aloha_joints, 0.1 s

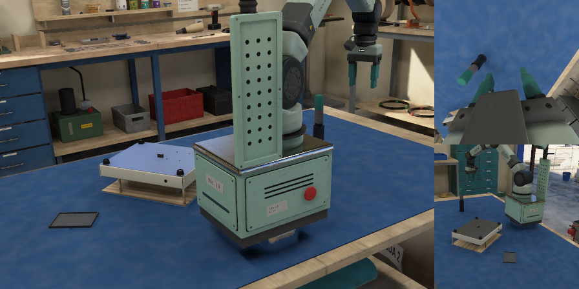R joints 69 43 3 79 -3 58 2, 219 -558 261, 0 0 -100, -92 -38 0, 60. Camera -847 588 608, 82 -46 -34, -50 -86 -5
[1.212, 0.749, 0.059, 1.375, -0.048, 1.020, 0.037, 0.64]

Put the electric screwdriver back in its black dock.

[1.219, 0.751, 0.055, 1.372, -0.046, 1.019, 0.035, 0.64]
